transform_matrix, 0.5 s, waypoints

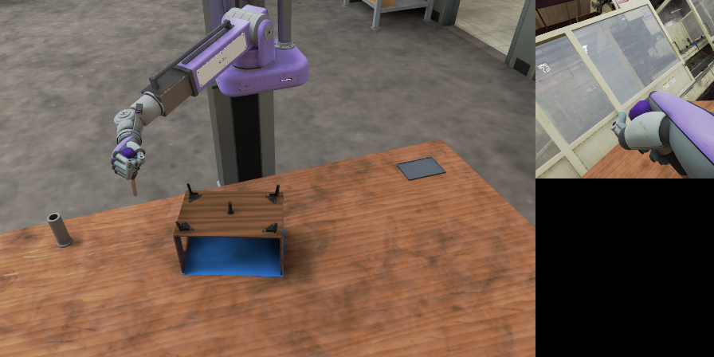R 640 -431 342, 82 53 -20, 57 -80 20, 0, tips 36 65 102, 19 31 74, 6 29 74, -8 26 69, -20 27 68. Base. Camera 1567 -364 1031, -74 20 -64, 29 96 -3
matrix: 0.053 0.570 0.820 0.640 0.284 -0.796 0.535 -0.431 0.957 0.205 -0.204 0.342; gripper: 0.000; thumb: 0.036 0.065 0.102; index: 0.019 0.031 0.074; middle: 0.006 0.029 0.074; ring: -0.008 0.026 0.069; little: -0.020 0.027 0.068
base: 0.000 0.000 0.000

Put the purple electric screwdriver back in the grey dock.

matrix: -0.018 0.416 0.909 0.600 0.277 -0.872 0.404 -0.545 0.961 0.259 -0.100 0.344; thumb: 0.035 0.068 0.101; index: 0.021 0.030 0.067; middle: 0.006 0.028 0.073; ring: -0.009 0.029 0.053; little: -0.018 0.027 0.053
